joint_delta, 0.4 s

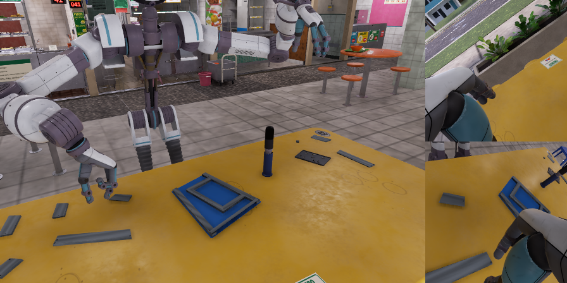R joints 68 57 -54 91 91 -84 -88, 676 -375 930, 22 -19 -96, -34 90 -26, 19, tips 22 30 153, 23 85 155, 8 54 93. L joints 66 71 -13 113 72 -96 26, 611 476 1299, 0 0 -100, -100 0 0, 119, tips 21 14 152, 30 -130 154, 6 -130 154. Torso joints 519. Base. Camera 1529 -368 1458, -83 38 -42, 43 90 -3

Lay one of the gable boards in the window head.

R532466452413532403328500t500500500i500500500m500500500 L497500500500500502500500 B500500500
